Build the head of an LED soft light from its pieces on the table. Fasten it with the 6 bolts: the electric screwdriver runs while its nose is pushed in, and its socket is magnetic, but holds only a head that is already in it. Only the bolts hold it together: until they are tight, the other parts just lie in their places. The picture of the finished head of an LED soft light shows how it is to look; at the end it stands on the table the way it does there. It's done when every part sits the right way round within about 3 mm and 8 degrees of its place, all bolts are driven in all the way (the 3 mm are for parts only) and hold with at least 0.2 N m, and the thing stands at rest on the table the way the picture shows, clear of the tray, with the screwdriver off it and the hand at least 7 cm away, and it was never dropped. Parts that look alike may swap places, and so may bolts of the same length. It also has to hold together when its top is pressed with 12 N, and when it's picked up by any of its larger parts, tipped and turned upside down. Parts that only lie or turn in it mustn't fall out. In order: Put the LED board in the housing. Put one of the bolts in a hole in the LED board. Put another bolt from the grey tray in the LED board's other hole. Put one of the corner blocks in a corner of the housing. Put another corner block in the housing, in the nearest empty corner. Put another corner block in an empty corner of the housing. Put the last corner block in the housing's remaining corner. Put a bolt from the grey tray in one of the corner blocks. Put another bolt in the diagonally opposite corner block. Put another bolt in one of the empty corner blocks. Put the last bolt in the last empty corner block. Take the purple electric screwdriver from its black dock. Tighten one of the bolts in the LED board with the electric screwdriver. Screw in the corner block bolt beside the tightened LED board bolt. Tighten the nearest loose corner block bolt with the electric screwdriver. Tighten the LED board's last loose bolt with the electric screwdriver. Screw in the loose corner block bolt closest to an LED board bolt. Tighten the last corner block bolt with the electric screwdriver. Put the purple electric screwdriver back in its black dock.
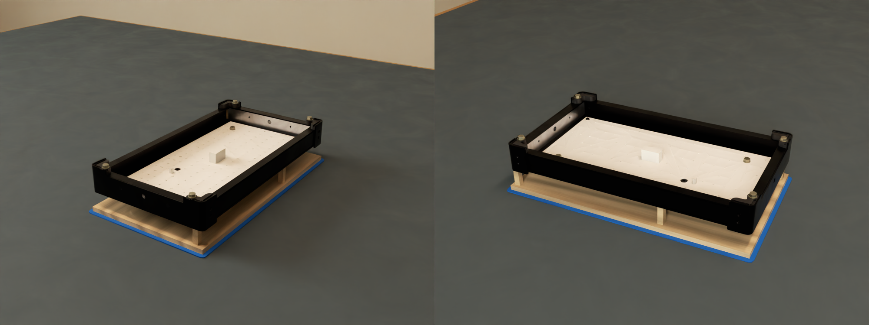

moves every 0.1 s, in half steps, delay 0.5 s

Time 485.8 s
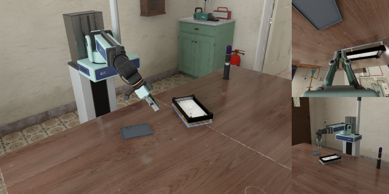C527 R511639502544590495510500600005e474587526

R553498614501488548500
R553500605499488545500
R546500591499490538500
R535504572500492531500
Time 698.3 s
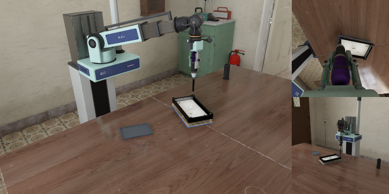C527 R559608552500600500547500412032e537556563

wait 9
R497500499
R493506495
R488512493
R488514493
R488510494
R494502496
hold
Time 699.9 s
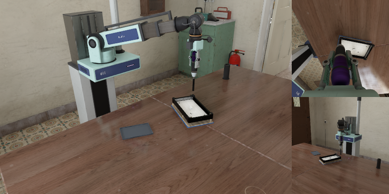C527 R559608552500600500547500412032e536557563

hold
R500498500
R500500500
hold
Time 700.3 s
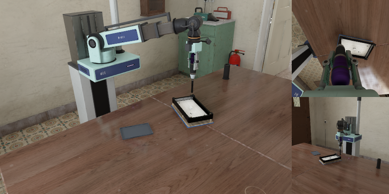C527 R557611551500600500547500412032e534559562

hold
hold
hold
hold
hold
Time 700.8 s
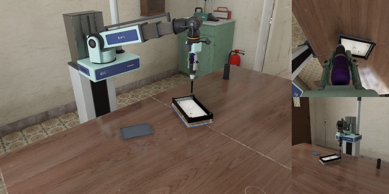C527 R557611551500600500547500412032e534559562

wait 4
R500500500
hold
hold
hold
R498500501
hold
hold
hold
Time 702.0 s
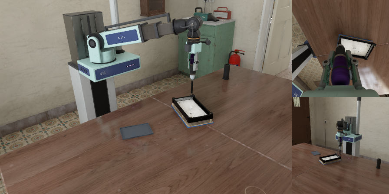C527 R557611551500600500547500412032e534559562

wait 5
R500500500
hold
R500502500
R500502500
hold
hold
hold
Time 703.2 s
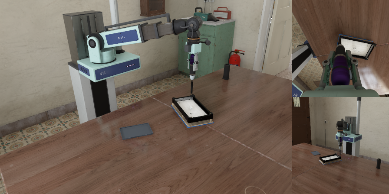C527 R557612551500600500547500412032e534559562

hold
hold
hold
hold
hold
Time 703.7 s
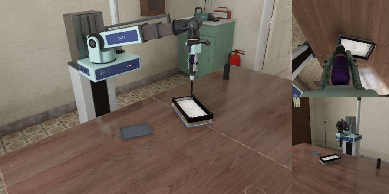C527 R557612551500600500547500412032e534560562

R501500502
hold
R500502500
R500502500
hold
R500502500
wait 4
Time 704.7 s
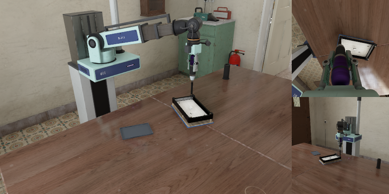C527 R557613551500600500547500412032e534560562

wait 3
R501504502
R503506505
hold
R503506505
hold
R501504502
hold
R501506502
hold
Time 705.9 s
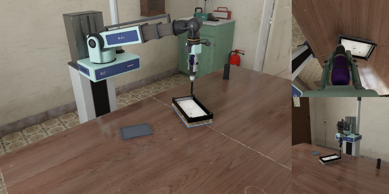C527 R557613552500600499547499412032e535561563

R501506502
hold
R501506502
R500506500
hold
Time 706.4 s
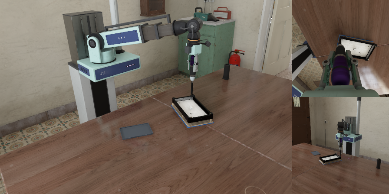C527 R557614552500600499547499412032e535561563

R499506498
R499506498
hold
R500506500
